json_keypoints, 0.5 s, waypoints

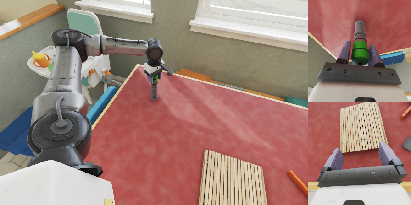R 365 -197 156, 54 66 -53, 78 -63 0, 94. L 376 575 171, 0 -1 -100, -95 -31 0, 45. Base. Head 69 54. Camera 186 68 688, 21 55 -81, 94 -35 0
{"right": {"points": [301.2, -275.7, 219.2, 321.3, -160.7, 155.7, 409.7, -232.7, 155.6]}, "left": {"points": [375.8, 576.4, 291.3, 345.2, 565.2, 171.3, 407.0, 585.3, 171.3]}, "base": [0.0, 0.0, 0.000], "head": [1.212, 0.944]}

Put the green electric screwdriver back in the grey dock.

{"right": {"points": [301.3, -275.4, 219.2, 321.3, -160.5, 155.8, 409.7, -232.4, 155.7]}, "left": {"points": [375.7, 575.8, 298.0, 339.9, 563.4, 177.9, 412.5, 587.0, 178.1]}, "base": [0.2, 0.2, 0.000], "head": [1.211, 0.944]}
